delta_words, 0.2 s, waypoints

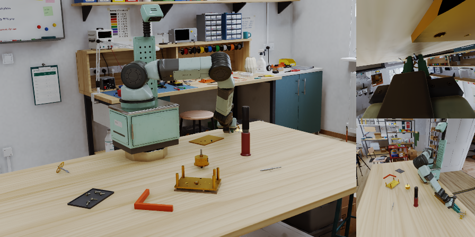R 257 604 2292, 24 55 80, -96 0 29, 16. Camera 624, -1 23 97, 100 4 0

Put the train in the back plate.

R up 1 away 1 tipnear 1 close 16
